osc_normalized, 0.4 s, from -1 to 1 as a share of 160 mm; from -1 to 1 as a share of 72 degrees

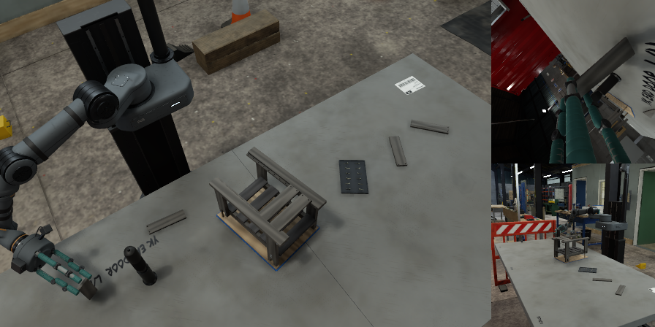R 515 -414 150, 85 47 -22, -20 -10 -98, 45. Base. Camera 1176 -146 1242, -54 26 -80, 53 84 -8

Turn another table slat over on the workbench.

[-0.049, -0.032, -0.047, 0.012, -0.024, -0.003, 0.34, 0.000, 0.000, 0.000]
